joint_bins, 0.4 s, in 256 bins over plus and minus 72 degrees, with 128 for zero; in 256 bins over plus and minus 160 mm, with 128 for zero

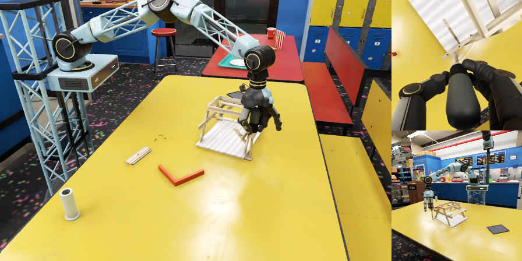R joints 3 64 -36 57 36 67 -68, 905 -275 153, 2 1 -100, 84 54 2, 24, tips 0 -22 175, 30 19 177, 0 26 178, -30 95 176. Torso joints 509. Base. Camera 825 -1326 729, -12 86 -49, 99 14 -1

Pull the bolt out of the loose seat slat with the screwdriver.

123 130 117 131 137 129 183 15 128 128 128 128 128 128 128 128 128 128 128 128 128 128 128 128
